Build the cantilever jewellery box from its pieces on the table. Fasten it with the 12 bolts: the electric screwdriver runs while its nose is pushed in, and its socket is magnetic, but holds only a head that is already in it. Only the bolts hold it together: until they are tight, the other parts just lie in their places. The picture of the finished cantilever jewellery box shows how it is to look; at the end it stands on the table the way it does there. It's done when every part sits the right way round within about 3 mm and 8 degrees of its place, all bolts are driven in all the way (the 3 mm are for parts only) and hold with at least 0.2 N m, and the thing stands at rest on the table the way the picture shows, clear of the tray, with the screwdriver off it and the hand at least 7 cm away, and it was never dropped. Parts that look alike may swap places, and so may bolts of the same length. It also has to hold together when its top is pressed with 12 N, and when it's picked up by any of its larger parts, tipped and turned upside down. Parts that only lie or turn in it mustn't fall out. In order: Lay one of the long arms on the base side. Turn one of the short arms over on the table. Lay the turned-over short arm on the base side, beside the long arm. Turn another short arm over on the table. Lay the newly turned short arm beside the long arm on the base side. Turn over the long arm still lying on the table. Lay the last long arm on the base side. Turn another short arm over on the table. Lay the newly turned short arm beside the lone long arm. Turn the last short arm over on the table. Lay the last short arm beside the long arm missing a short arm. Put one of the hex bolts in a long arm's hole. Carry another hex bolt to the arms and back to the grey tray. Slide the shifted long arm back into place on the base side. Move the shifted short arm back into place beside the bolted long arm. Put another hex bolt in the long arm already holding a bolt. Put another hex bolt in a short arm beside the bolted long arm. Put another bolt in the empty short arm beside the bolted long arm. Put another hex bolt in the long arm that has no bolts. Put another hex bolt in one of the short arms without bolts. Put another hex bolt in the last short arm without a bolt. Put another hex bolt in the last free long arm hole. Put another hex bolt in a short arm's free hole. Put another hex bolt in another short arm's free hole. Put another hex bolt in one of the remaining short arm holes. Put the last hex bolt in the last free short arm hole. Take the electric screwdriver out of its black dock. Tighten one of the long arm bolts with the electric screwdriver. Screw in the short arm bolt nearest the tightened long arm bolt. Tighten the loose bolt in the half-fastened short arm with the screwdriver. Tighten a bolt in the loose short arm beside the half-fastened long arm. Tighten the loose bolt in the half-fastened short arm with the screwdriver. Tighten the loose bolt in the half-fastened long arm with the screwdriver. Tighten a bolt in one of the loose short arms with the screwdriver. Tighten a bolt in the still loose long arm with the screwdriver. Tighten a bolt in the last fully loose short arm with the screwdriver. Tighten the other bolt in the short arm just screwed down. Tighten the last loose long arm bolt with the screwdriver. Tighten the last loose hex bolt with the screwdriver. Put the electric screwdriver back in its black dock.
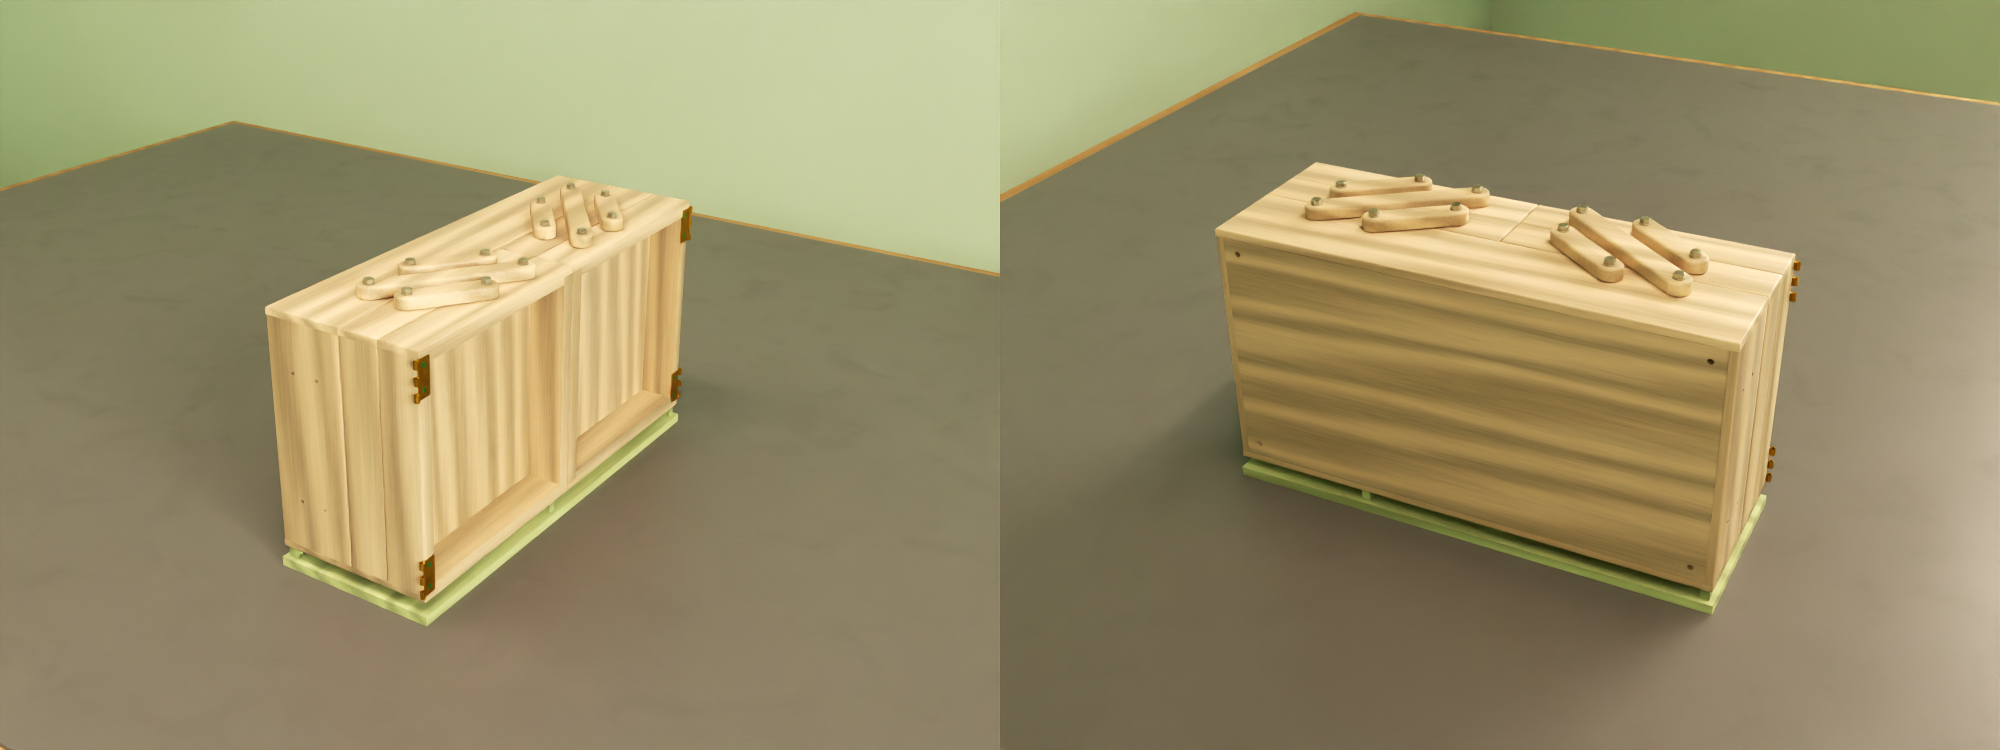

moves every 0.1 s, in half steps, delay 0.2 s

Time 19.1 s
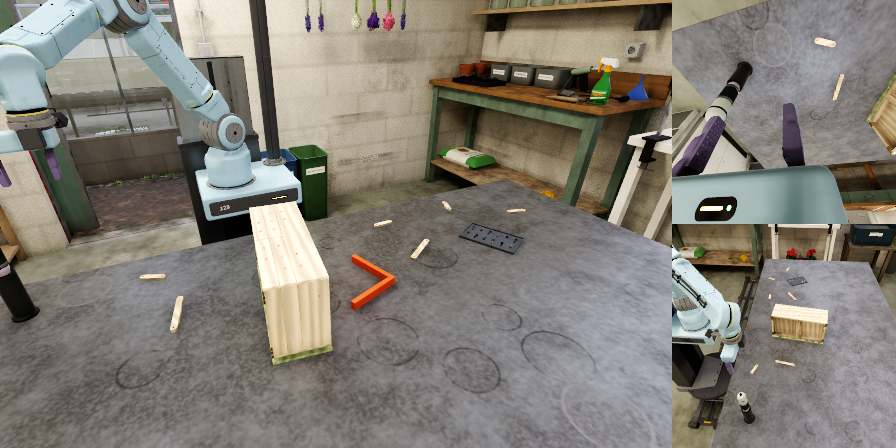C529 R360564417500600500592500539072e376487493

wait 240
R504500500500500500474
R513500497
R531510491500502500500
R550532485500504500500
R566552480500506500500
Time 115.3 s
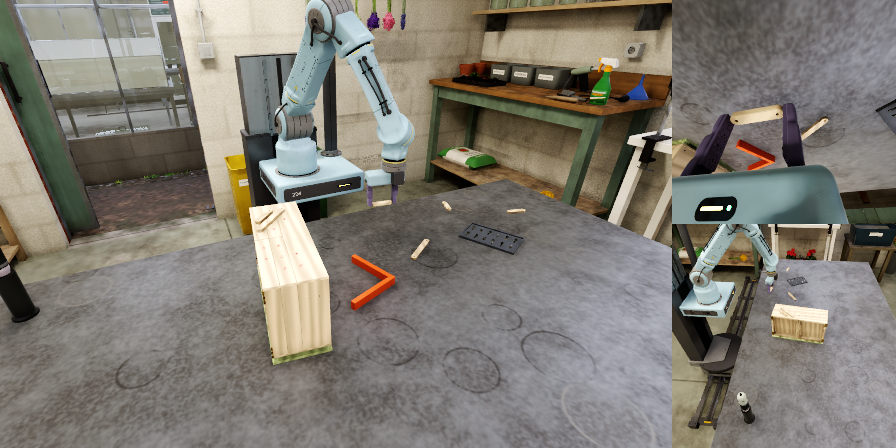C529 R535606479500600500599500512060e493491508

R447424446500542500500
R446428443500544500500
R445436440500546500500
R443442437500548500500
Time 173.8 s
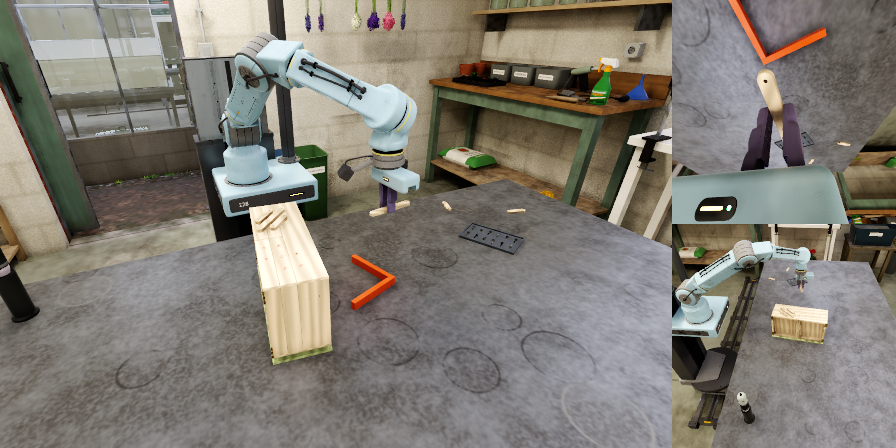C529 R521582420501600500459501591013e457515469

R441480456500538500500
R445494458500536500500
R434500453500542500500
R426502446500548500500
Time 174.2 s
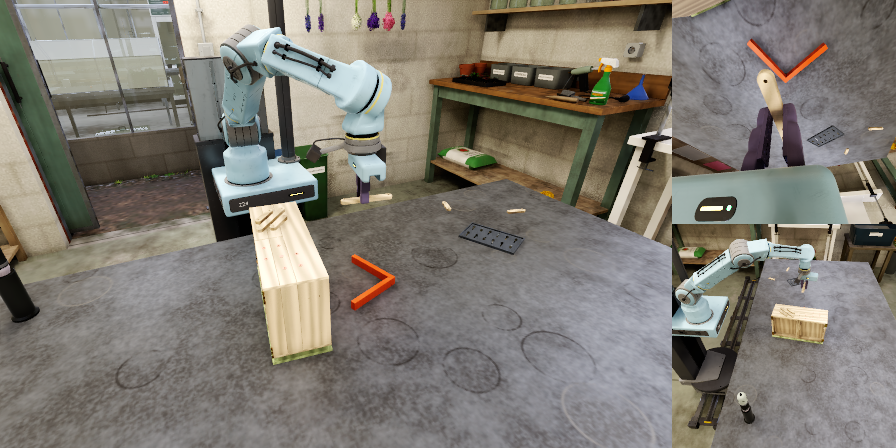C529 R508577410501600500488500599013e450514467

R421504439499552502500
R420506437499554502500
R419508438500554500500
R422508442500552500500
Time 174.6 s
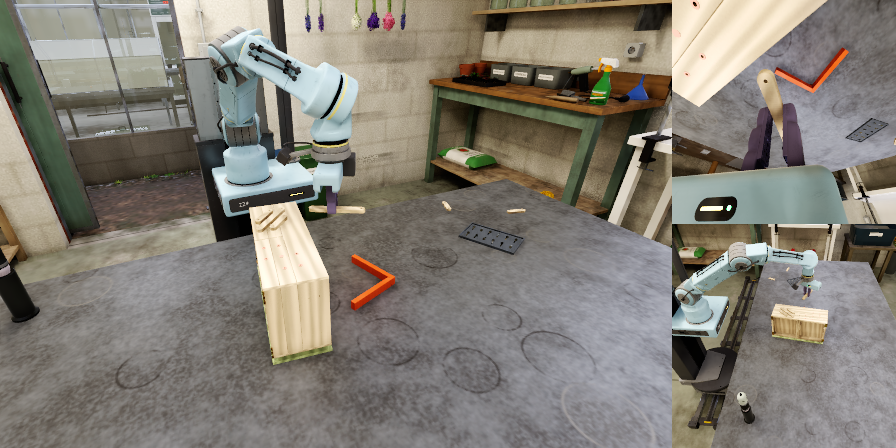C529 R493577399500600500522500598013e444516464

R432510449500546500500
R449514460500536500500
R466518474500524500500
R482522486500512500500e488516489
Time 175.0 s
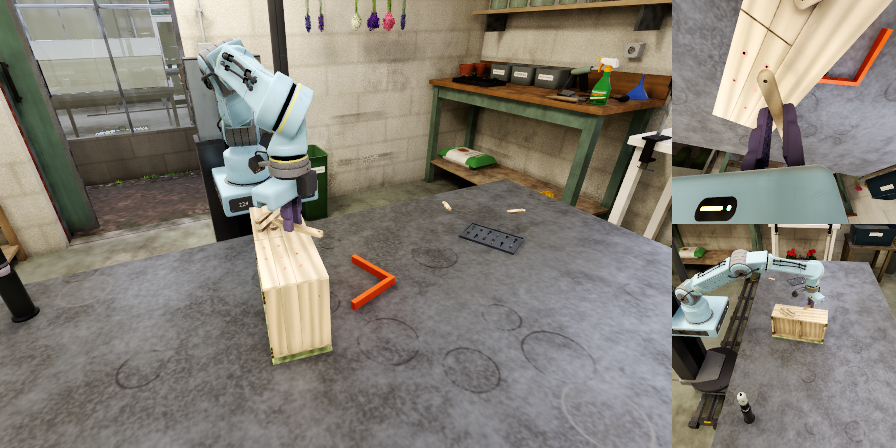C529 R477579387501600500556500583013e440521459

R492518494
R496514498
hold
hold
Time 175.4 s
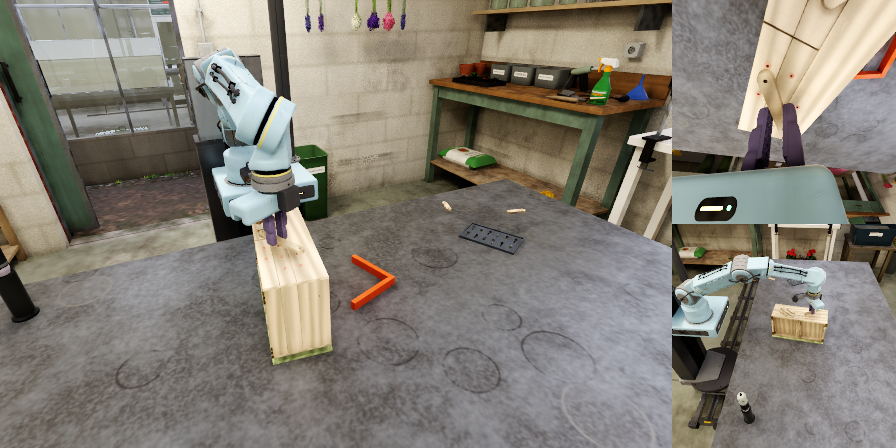C529 R474583384501600500562500578013e438524457

hold
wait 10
R500502500
R500510500
R500520500
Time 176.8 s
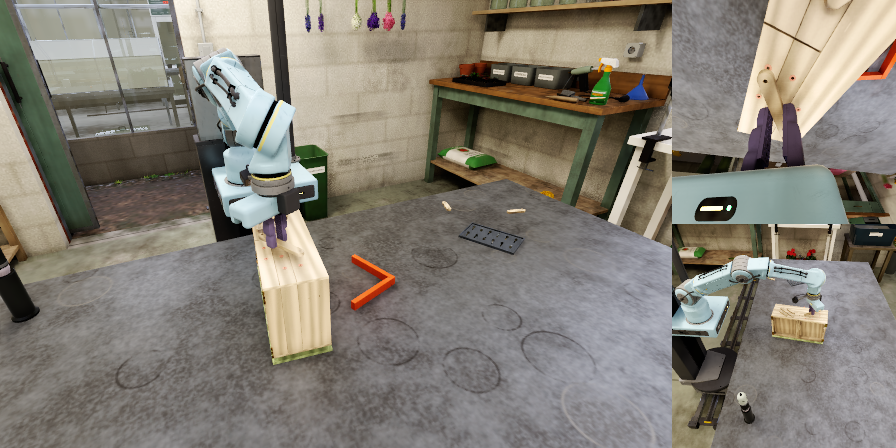C529 R474584384501600500562500578013e438524457

R498522499
R498518499
R500512500
R502508501
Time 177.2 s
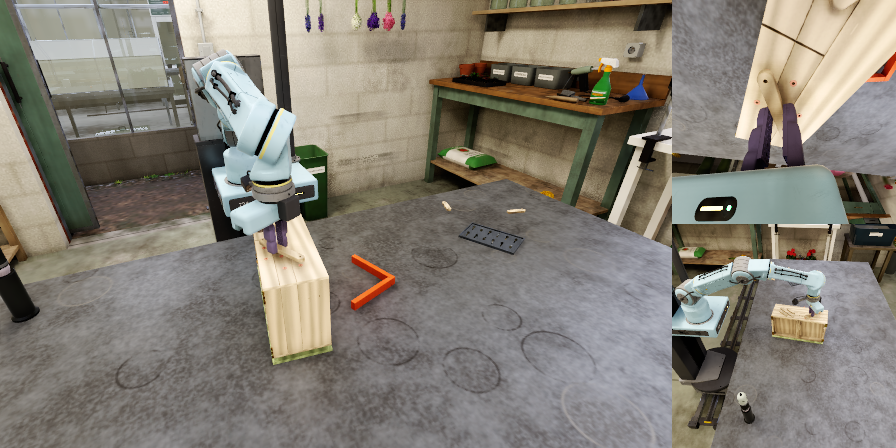C529 R473588384501600500562500578013e438525457

hold
hold
hold
hold
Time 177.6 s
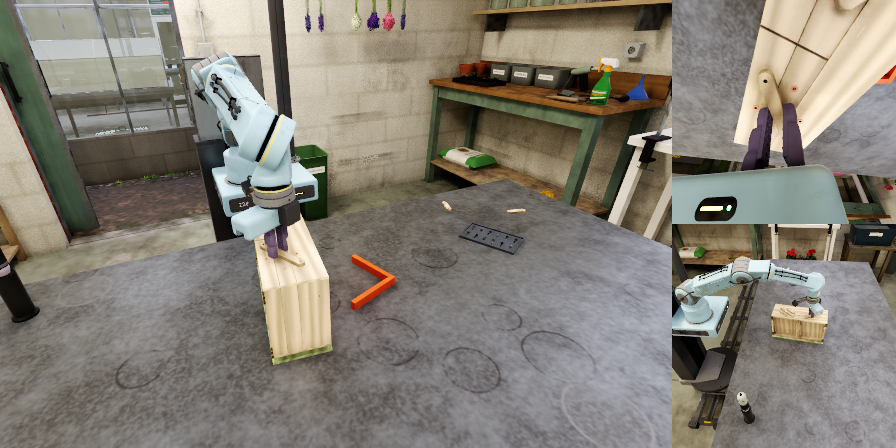C529 R474589384501600500562500578013e438525457

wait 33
R500500500500500500514
R500500500500500500506
hold
R500488500
R504472502500500500527
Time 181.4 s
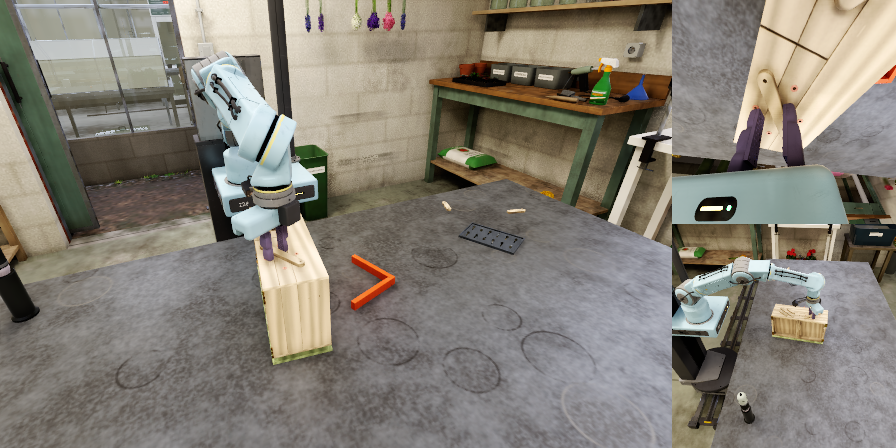C529 R474589384501600500562500578019e438525457

R511468513500494500500
R521476524501488503500
R535482545503478504500
R549486563503470504500
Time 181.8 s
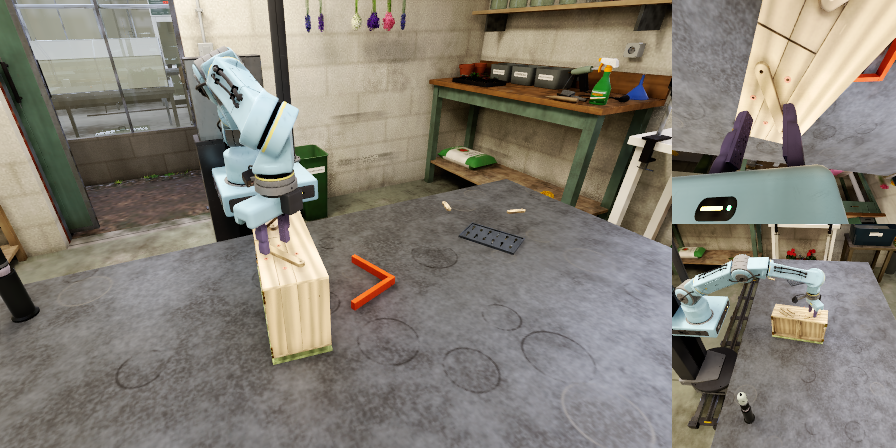C529 R477583388500600500557500582046e439522459

R558490575502464505500
R564492580504462506500
R566492581504460506500e519466528
R565490583502460505500
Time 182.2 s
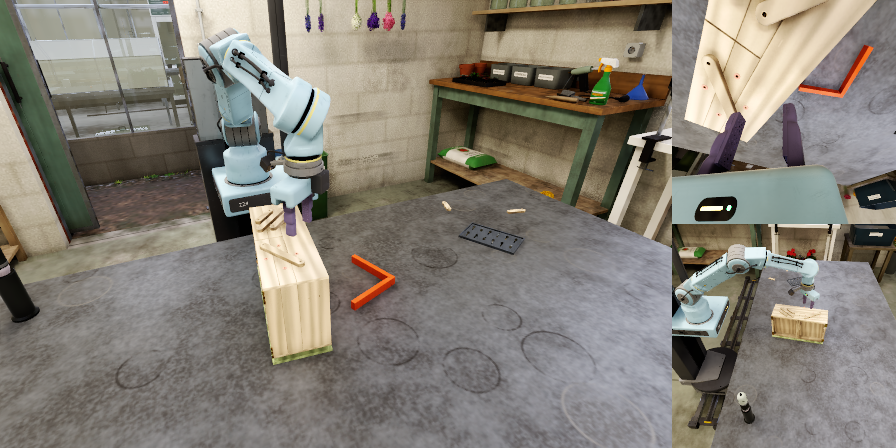C529 R490581404495600502533500594046e443513465

R563492579501460507500
R566492581501460507500
R567492579501462507500
R564494578501462507500
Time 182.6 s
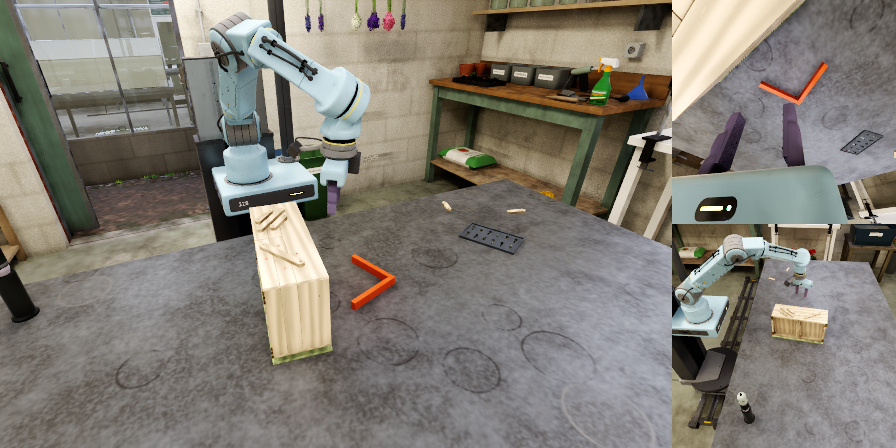C529 R502579420491600500506500600046e449506472

R564496578501462507500
R564496580499460506500
R564496578499462506500e534494526
R562494572499462506500
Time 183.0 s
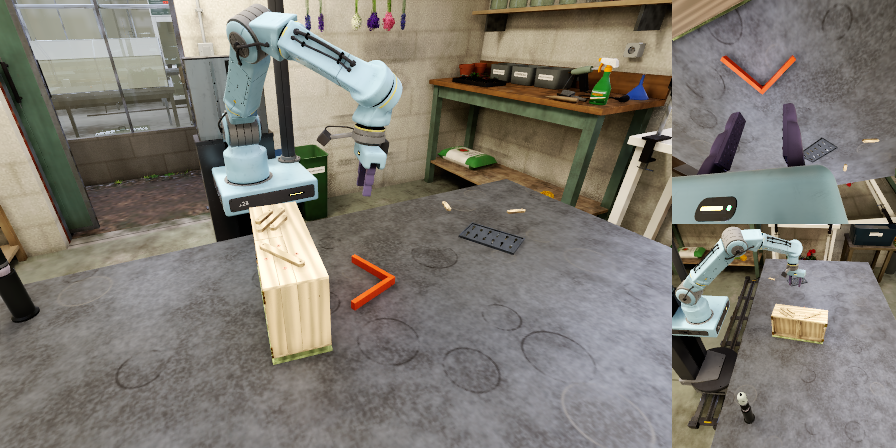C529 R516578437486599497477500597046e457503479

R552498560498468504500
R544500554498474504500
R546504555498472504500
R554508561497468505500
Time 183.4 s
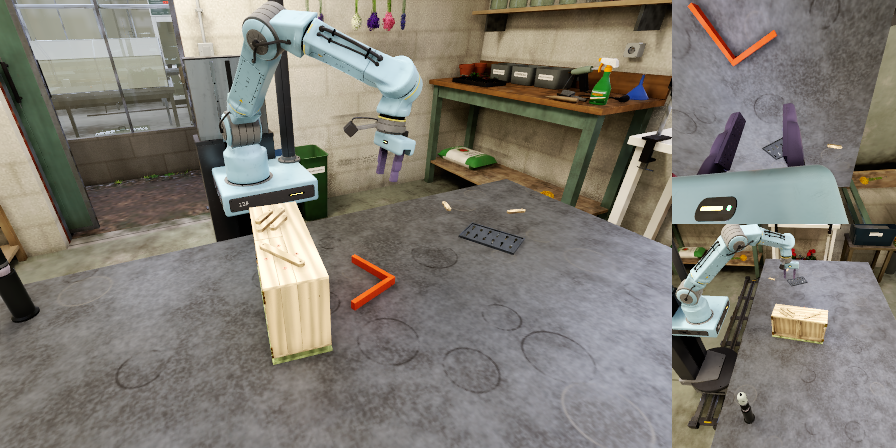C529 R529578453483598491452500588046e464502484

R560514571497464505500
R562520577495464504500
R562526577495462504500
R565530576495462504500e551524524
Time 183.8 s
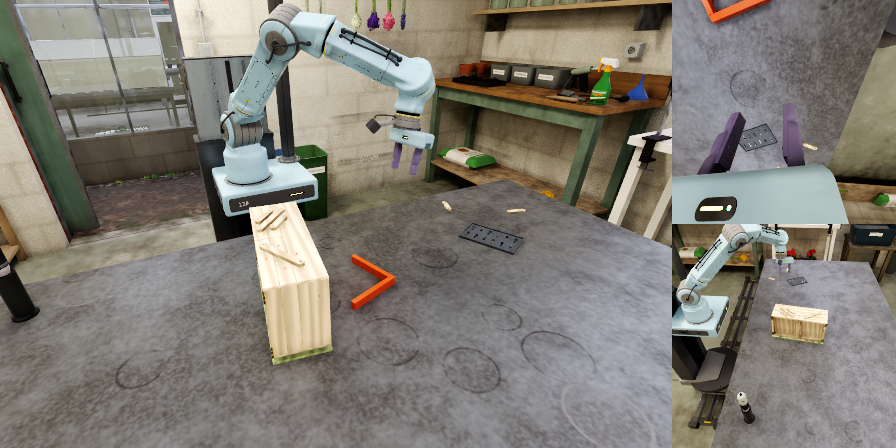C529 R542581468483597483430500572046e474504490

R565536574495462504500
R562538572494464504500
R561538574495464502500
R562540572495464502500
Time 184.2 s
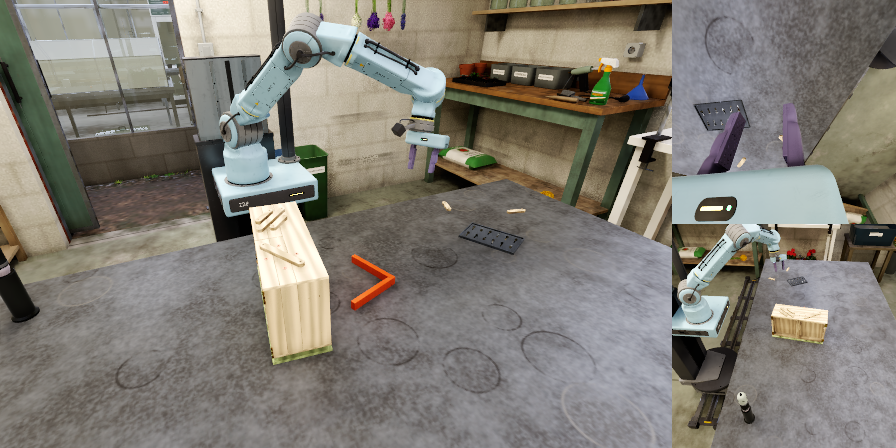C529 R556589485486596475413500549046e486509496

R561540570495464502500
R563542570495464502500
R563544570495464502500
R561546570493466501500e550546539
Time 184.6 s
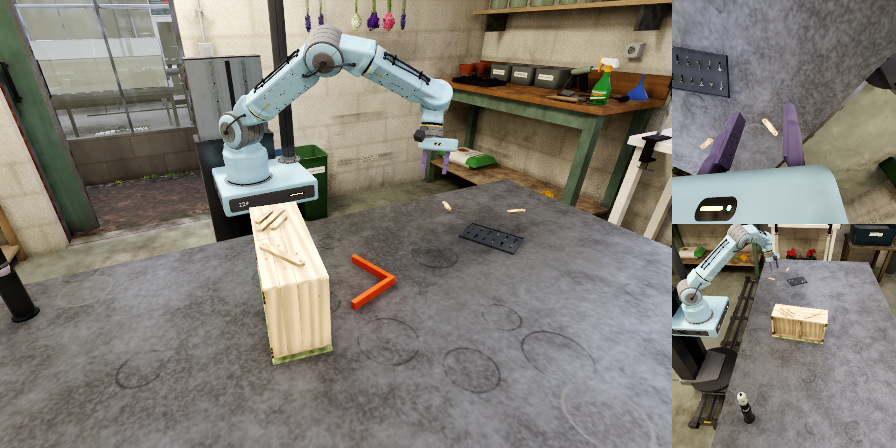C529 R567597498491595469404500527046e498516505

R556546567494468499500
R549546561496470500500
R536536543496478498500
R522526527498486499500
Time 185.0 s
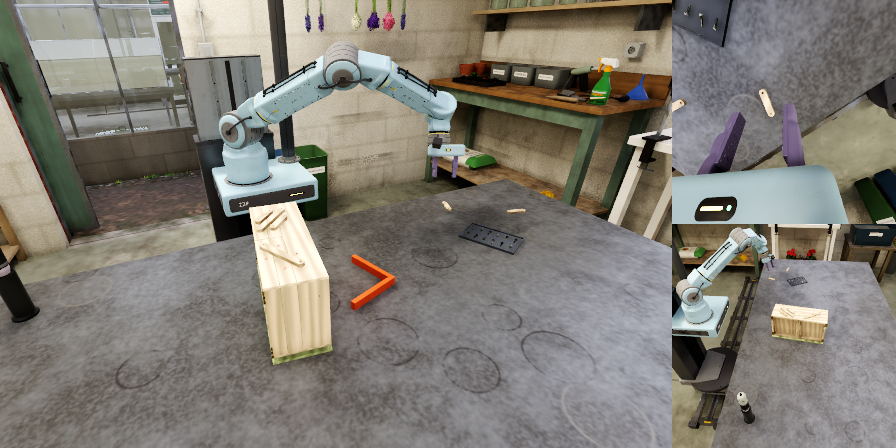C529 R580607512499593464400500503046e508526514

R510516512
R504512505500496500500
hold
hold
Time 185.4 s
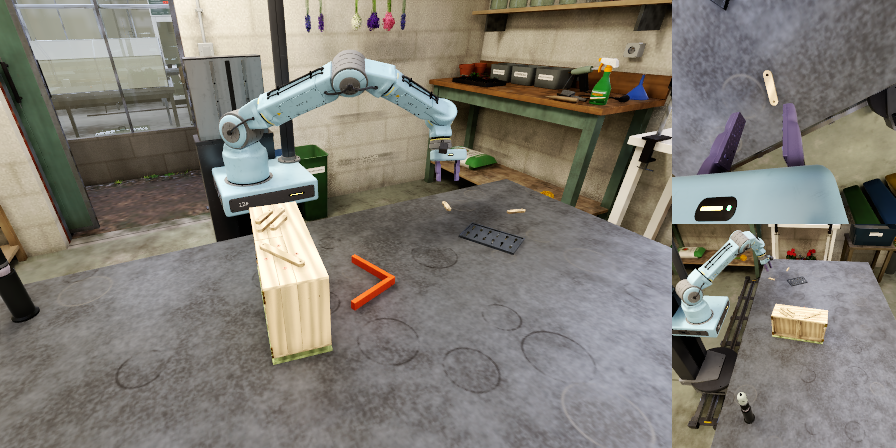C529 R583611516501593463400500496046e510530516

hold
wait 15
R500504500496500500478
R504514502487502500500
R510528507474502498500
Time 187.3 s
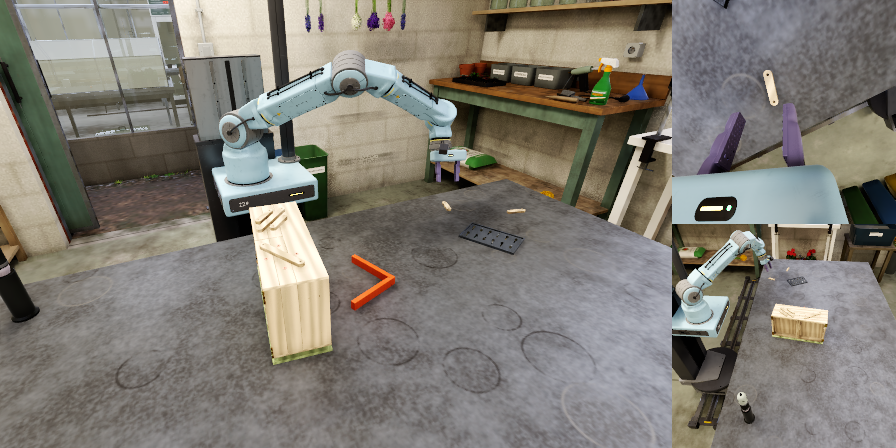C529 R583611516502592462400500496042e510530517

R513544514458500499500
R514556516445500499500
R517558515445500499500
R513554509454500499500
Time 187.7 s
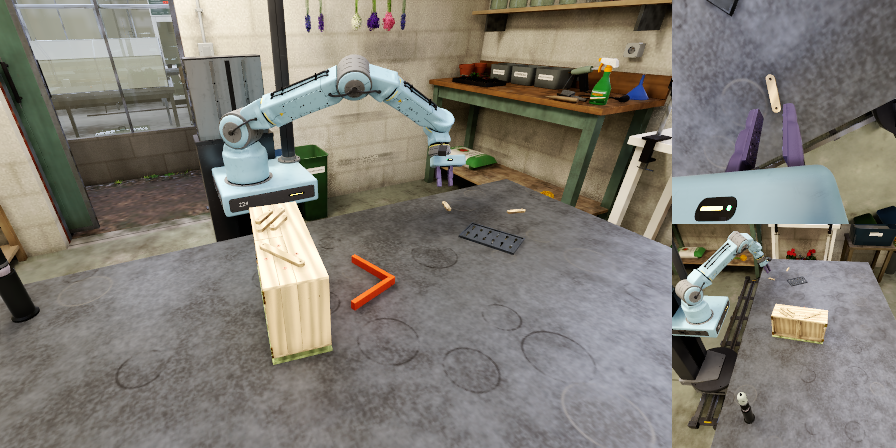C529 R585618518502581442400500497024e517538531

R507542499471500499500
R505528491
R502516487
R501510494
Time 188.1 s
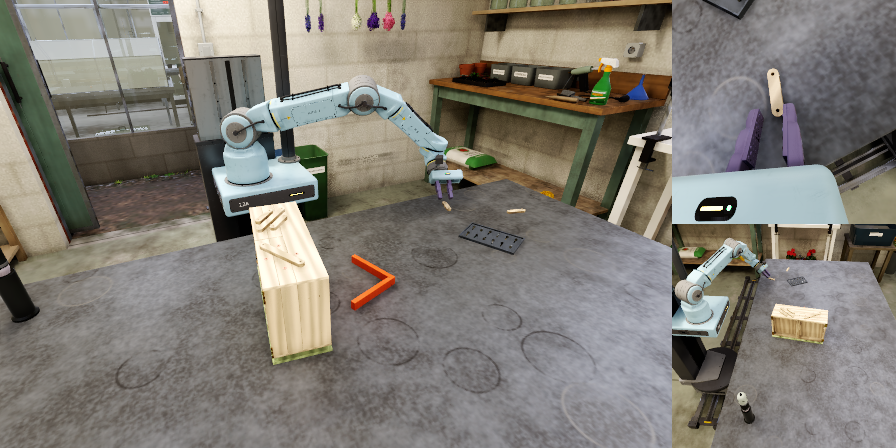C529 R587629519502562422400500497024e522550542

R499504497
R499502497500500500488
R500500500
hold
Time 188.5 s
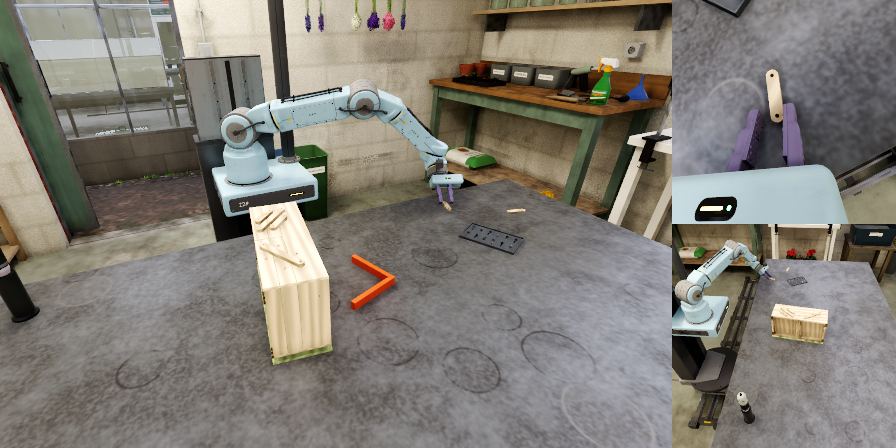C529 R587630517502562422400500497023e522551542

hold
hold
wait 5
R500490500507502499500e497492483
R501480498518508500500
